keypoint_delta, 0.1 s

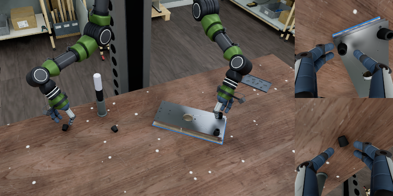R -355 871 790, 0 100 0, -93 0 37, 43, tips 0 -31 146, 12 30 147, -12 29 147. L 349 850 830, 1 100 -3, -70 -2 -71, 43, tips 0 31 145, 12 -30 146, -12 -30 146. Base. Camera 1683, 1 68 73, 100 -2 0

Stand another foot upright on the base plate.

R500500500504500499496500502t500500500i500500500m500501500 L500472500497500496503500502t500500500i500500500m500500500 B500500500
